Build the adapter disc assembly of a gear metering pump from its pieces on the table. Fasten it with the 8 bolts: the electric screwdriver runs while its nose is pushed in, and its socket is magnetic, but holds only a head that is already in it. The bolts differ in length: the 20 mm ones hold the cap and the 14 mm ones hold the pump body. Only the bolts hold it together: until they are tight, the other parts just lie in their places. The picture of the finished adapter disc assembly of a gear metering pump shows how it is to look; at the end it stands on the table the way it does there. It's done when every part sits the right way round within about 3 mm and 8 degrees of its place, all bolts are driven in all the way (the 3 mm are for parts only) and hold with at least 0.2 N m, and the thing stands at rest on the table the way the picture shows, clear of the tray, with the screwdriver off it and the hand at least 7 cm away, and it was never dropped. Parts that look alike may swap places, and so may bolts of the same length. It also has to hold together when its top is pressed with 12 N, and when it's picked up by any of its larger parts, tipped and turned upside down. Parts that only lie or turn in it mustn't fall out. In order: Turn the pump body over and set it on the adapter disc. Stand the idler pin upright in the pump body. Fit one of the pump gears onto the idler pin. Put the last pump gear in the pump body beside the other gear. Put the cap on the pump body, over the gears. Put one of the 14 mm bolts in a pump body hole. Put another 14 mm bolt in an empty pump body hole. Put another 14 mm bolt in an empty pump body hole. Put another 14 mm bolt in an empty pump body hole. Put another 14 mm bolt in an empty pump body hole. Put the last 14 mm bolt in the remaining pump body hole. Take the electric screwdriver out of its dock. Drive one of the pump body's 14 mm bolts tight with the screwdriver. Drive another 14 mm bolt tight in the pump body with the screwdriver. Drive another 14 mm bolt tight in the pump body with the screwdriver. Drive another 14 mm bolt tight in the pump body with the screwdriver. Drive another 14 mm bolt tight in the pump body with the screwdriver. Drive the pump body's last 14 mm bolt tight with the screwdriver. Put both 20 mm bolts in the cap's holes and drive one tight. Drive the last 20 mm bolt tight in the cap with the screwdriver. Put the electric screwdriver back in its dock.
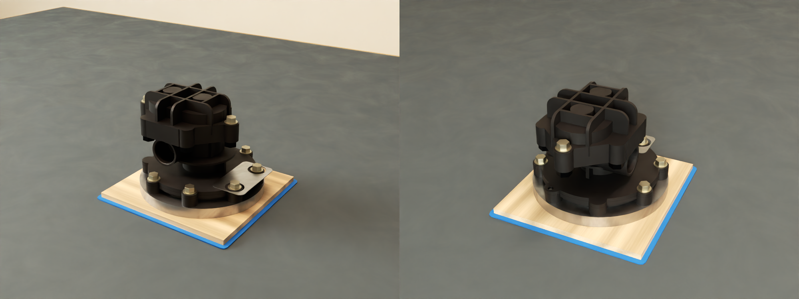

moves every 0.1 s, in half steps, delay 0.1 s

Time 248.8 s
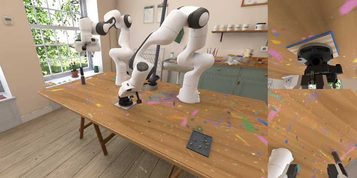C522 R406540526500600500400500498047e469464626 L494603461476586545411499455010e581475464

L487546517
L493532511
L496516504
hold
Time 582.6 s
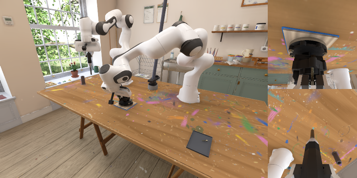C522 R407540526500600500400500498030e473464623 L475602463521582553408499539010e570503440

L502500498
hold
L502500502
L500500504
L496502504
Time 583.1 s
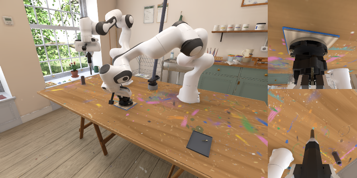C522 R407540526500600500400500498030e473464623 L476602463521582553408499539010e571503440

L494502503
L496502500
L498502496
L502502496
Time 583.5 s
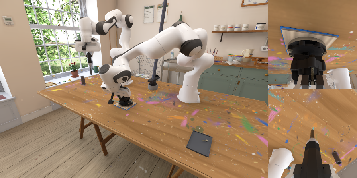C522 R407540526500600500400500498030e473464623 L475602463521582553408499539010e570503441

L502502496
L504502500
L502502502
L500504502
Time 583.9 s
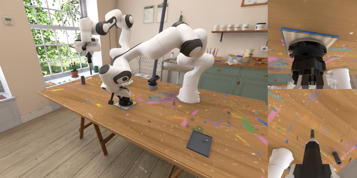C522 R407540526500600500400500498030e473464623 L475602462521582553408499539010e570503440

L500504500
hold
hold
hold
